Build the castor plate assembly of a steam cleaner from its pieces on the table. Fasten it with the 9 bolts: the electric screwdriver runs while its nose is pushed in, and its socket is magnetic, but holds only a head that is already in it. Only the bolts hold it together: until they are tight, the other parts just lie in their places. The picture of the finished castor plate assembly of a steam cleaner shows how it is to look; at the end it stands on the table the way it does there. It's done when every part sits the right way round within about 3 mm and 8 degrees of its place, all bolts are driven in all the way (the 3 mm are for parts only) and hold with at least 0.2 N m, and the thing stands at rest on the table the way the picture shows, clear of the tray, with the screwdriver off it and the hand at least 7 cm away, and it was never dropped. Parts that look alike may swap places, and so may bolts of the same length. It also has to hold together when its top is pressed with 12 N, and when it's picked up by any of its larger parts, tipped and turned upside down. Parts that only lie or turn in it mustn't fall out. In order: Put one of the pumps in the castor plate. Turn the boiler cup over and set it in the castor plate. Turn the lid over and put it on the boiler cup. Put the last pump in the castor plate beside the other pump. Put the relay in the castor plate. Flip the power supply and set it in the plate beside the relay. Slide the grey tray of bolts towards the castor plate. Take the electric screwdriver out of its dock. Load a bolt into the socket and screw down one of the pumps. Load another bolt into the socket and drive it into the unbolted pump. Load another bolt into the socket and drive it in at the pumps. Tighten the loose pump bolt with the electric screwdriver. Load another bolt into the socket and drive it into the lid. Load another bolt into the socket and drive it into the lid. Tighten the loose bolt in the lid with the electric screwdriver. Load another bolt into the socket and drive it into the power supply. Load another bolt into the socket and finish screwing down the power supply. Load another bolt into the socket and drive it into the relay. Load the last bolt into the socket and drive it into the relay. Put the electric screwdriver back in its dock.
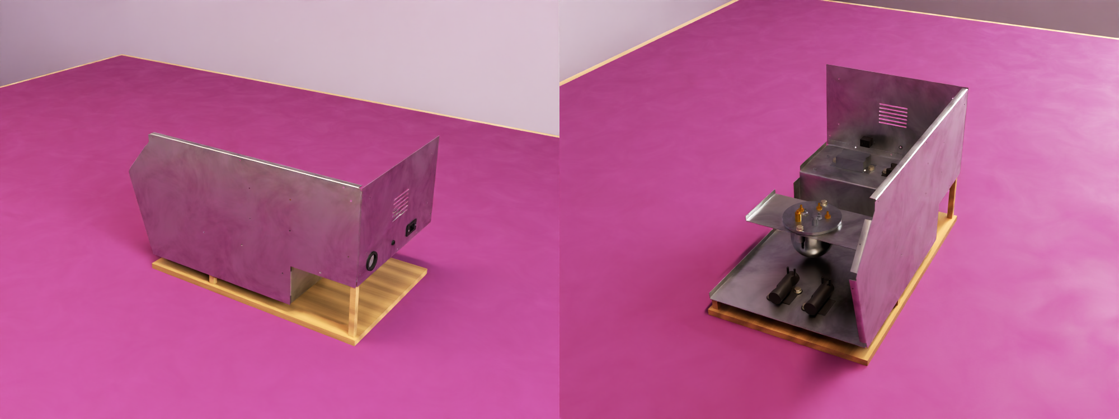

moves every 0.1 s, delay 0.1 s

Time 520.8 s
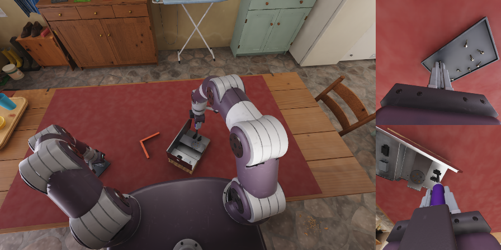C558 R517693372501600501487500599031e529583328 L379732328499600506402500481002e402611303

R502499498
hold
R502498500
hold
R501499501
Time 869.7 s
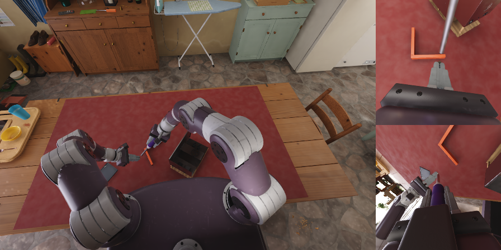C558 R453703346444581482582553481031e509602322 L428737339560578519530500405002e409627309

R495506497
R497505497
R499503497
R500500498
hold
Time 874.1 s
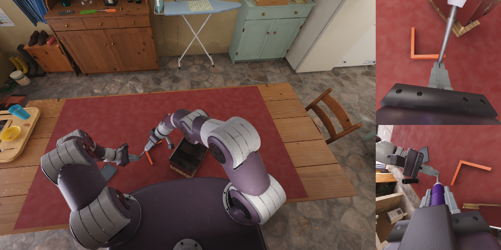C558 R450707345444581483536543583031e510610317 L428737339560578519530500405002e409627309

R502498500515478506500
R501498500515478505500
R500498499515478505500
R500499499515478506500
R500499499515478506500
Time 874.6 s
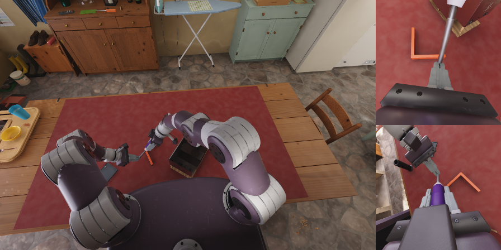C558 R450707345444581483496519598031e512612316 L428737339560578519530500405002e409627309

R501498499514479505500
R501498499509487503500
R501499499502497502500
hold
hold
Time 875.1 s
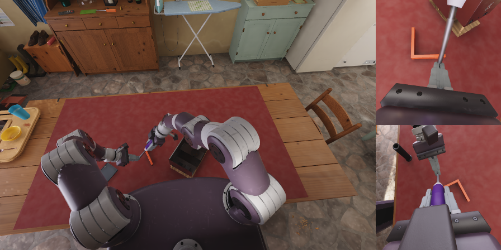C558 R450707346444581482477505597030e512614315 L428737339560578519530500405001e409627309

hold
hold
hold
hold
hold
hold
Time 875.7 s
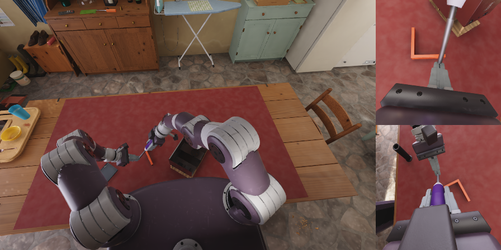C558 R450707345444581482478506597030e512614315 L428737339560578519530500405001e409627309

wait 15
R501498499
R502497499
R503495500499501500500
R504493500496505500500
R505492501493510499500
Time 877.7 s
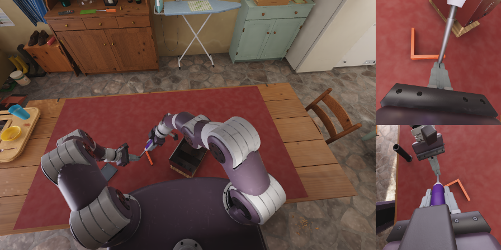C558 R450706346444581482481508598030e513613315 L428737339560578519530500405002e409627309

R506493500487518496500
R505494500482526494500
R504494500479531493500
R503496500478532493500
R503496500477532493500
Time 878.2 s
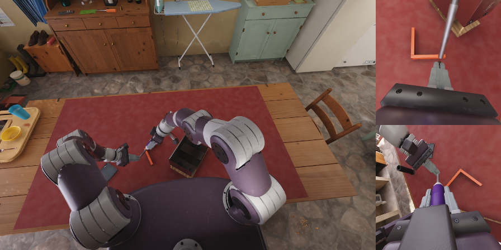C558 R452704346444581483527538589030e512608317 L428737339560578519530500405002e409627309

R503496500477533493500
R503495500477533493500
R503495500477533493500
R503495500477533493500
R503496499477532493500
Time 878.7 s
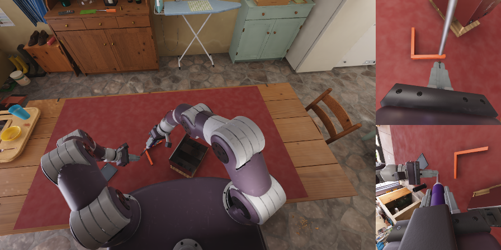C558 R453702347444581483573559536030e511603320 L428737339560578519530500405002e409627309

R503496499478531493500
R503496499480529494500
R503496499485522496500
R503497499490514497500
R502498499495507498500
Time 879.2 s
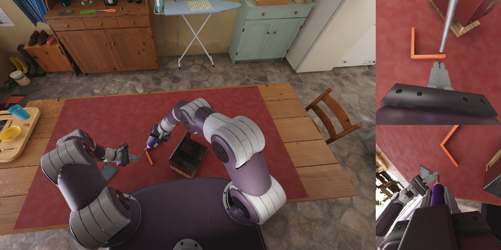C558 R454701347444581483582554482030e511600322 L428737339560578519530500405002e409627309

hold
hold
hold
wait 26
R500500499
R498502498
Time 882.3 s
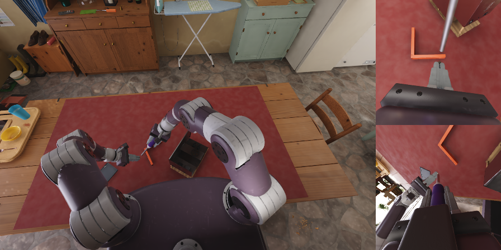C558 R453702347444581483583553480030e510600322 L428737339560578519530500405002e409627309

R496504496
R494505496
R494505496
R496504497
R498502498
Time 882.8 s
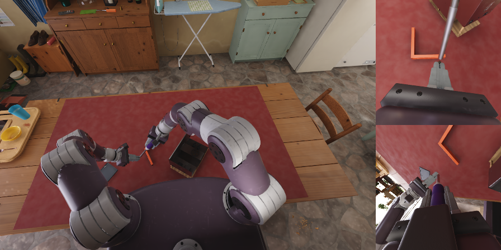C558 R450705345444581483583553480030e508603321 L428737339560578519530500405002e409627309

R500502499
hold
R501499499
hold
hold
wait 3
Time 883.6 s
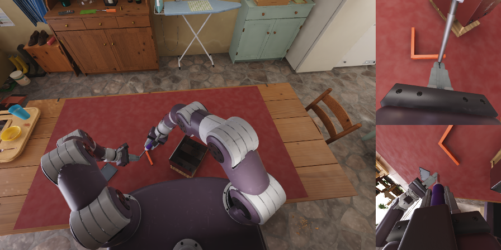C558 R450706345444581483582553480030e508604321 L428737339560578519530500405002e409627309

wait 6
R501499499
R500500498
R499501498
hold
R500500498
R500501498502498501500
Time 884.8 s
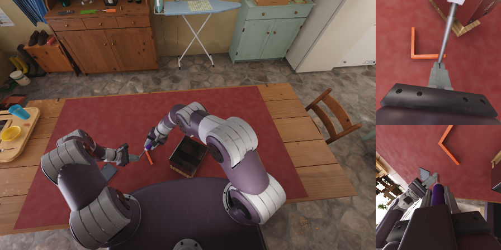C558 R449706345444581483583553480030e507605321 L428737339560578519530500405002e409627309

R500500499504494502500
R500500499506491503500
R500499499508489503500
R500499498508489503500
R500499498508489503500
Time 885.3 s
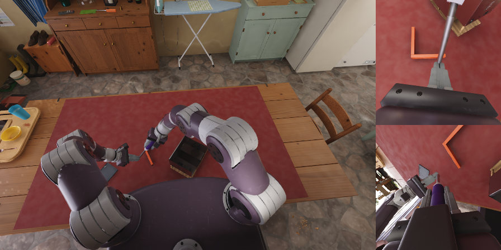C558 R449706345444581483582557499030e508606320 L428737339560578519530500405001e409627309

R501499497508489503500
R501500497508489503500
R502500498507489503500
R502501499507489502500
R502501500508489502500
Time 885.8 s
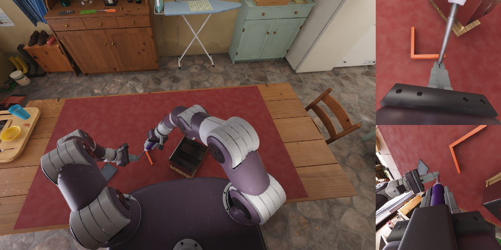C558 R449707345444581482578559522030e509607320 L428737339560578519530500405001e409627309

R502501500508489503500
R501500501508489503500
R500499501508489502500
R499499501508489502500
R499498500508490503500
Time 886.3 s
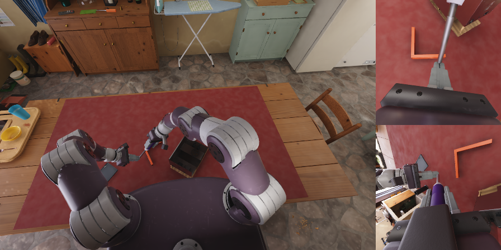C558 R449707345444581482568557545030e509608319 L428737339560578519530500405001e409627309

R500498499510488504500
R500498498512484504500
R501498498514480505500
R501499498515479505500
R502500498516478505500
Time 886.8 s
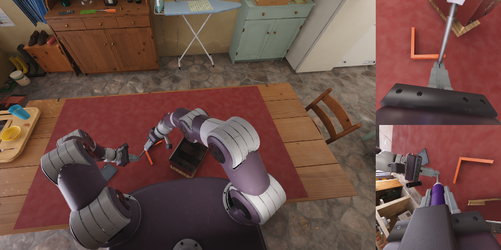C558 R449706345444581482546548574030e510609318 L428737339560578519530500405001e409627309

R502500499516478505500
R501500500515478505500
R501500500515479505500
R501500500515479505500
R500499500515479505500
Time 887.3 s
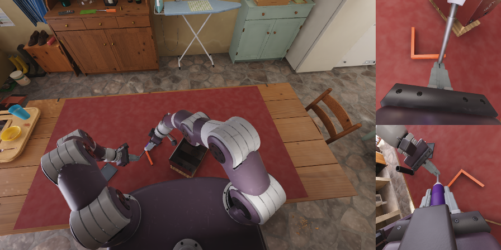C558 R450707345444581482508526596030e512612316 L428737339560578519530500405001e409627309

R500498500515478505500
R500499499515478505500
R500499499512483504500
R501500499505493502500e498500502
R501500499500501501500
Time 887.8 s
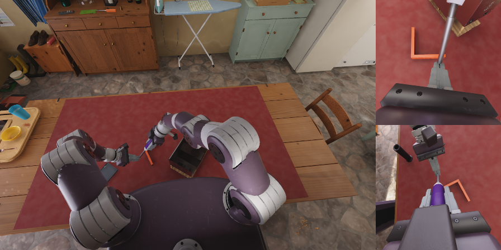C558 R449707346444581482476505597030e512613315 L428738339560578519530500405001e409628309

hold
R501499499
hold
hold
R501499499500500500500
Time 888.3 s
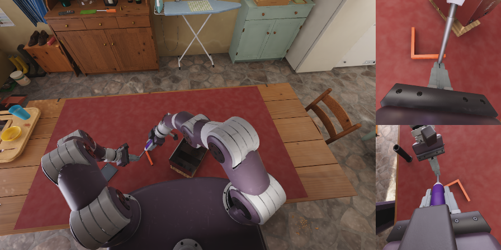C558 R449707346444581482478506597030e512613316 L428738339560578519530500405001e409628309

hold
hold
hold
hold
hold
hold
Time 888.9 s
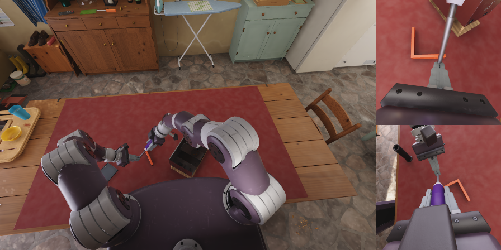C558 R450707346444581482478506597030e512613316 L428738339560578519530500405001e409628309

hold
hold
hold
hold
hold
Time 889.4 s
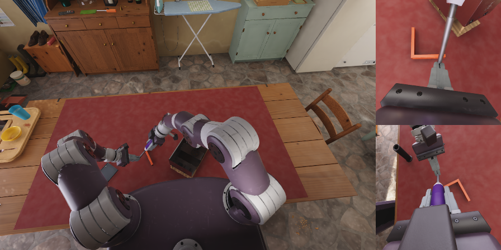C558 R450707346444581482478507597030e512613316 L428738339560578519530500405002e409628309

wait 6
R501498499
R502497500
R503495500498503500500
R505493500496507499500
R505493500491514497500
R504494500484522495500
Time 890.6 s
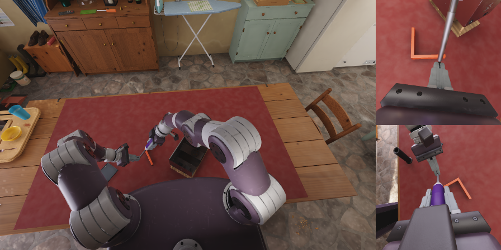C558 R451706346444581483489513598030e512611316 L428738339560578519530500405002e409628309

R504496500480528494500
R504496500478531493500
R504495500478533493500
R504495500477533493500
R504495500477533493500
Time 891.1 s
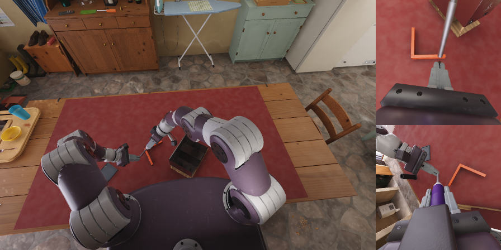C558 R452704347444581483544547577030e512606319 L428738339560578519530500405002e409628309

R503495500477533493500
R503495501478533493500
R504496500477533493500
R504496500478532493500
R503496500479531494500
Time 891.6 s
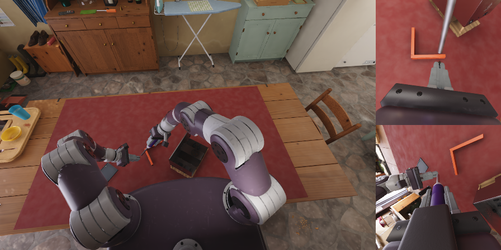C558 R453703347444581483580558515030e511602321 L428738339560578519530500405002e409628309

R502496500483525495500
R502497499487518497500
R502498499493510498500
hold
R501498499
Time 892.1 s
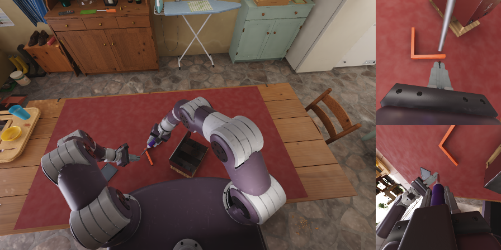C558 R454702347444581483582553480030e510600322 L428738339560578519530500405002e409628309

R501498499500500500500
hold
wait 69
R502499499500500501500 L501500499
hold
R504500499499500502500 L501500499500500499500
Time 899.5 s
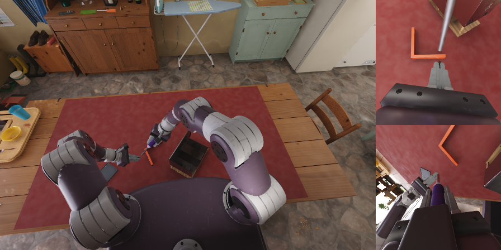C558 R454702347443581483582553480030e510601322 L428738339560578519530500405002e409628309

R505500500499500502500 L501500499
R505501499499500503500 L501500499501500499500
R504500499 L501500499501500499500
R504500499500500503500
R504500499499500503500 L501499500500500499500
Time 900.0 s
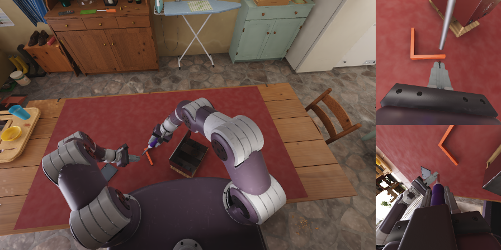C558 R455703348440578482580556479030e512602323 L428739338562576519530500405002e408630308

R504501499499500503500 L501499500
R504501500 L501500499501500499500
R503500500500500502500 L501500499501500499500
R503500499
R502499499
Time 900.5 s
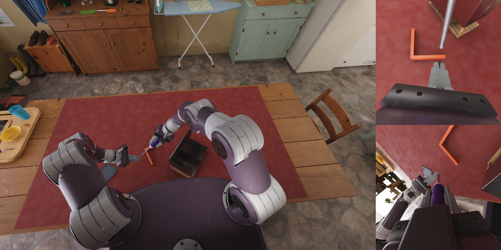C558 R457704348437576481578559479030e514604324 L428739339563575519530500405002e408631308

L502499499
hold
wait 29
R501499499
R500501498
R498504496
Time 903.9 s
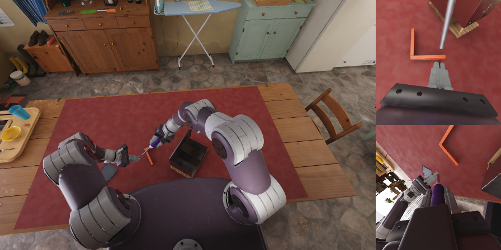C558 R457704348437576481578559479030e514605324 L428739339563575519530500405002e408631308

R495506495
R493507495
R493507495
R495506496
R497503498
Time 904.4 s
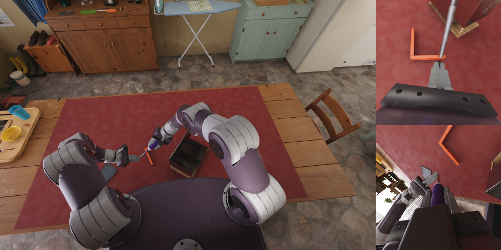C558 R453709346438576481578559479030e511609323 L429739339563575519530500405002e408631308

L501498499
R501499500
hold
hold
hold
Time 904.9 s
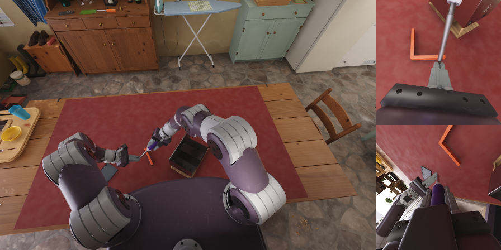C558 R452710346437576481578559479030e511610323 L428739339563575519530500405002e408631308

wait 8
R500499498
R500499497
R500499497
R500500498
R499500498
R499500498
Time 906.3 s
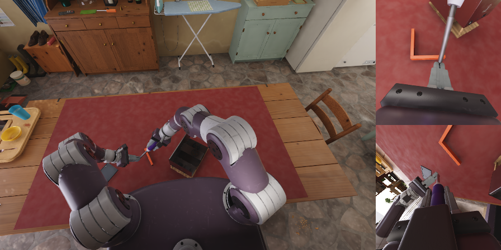C558 R452710345437576481578559479030e510610323 L428739339563575519530500405002e408631308

R499500498503496502500
R500500498506492503500
R500499498508490503500 L502498499500500499500
R500499499508490503500
R500499498508490504500
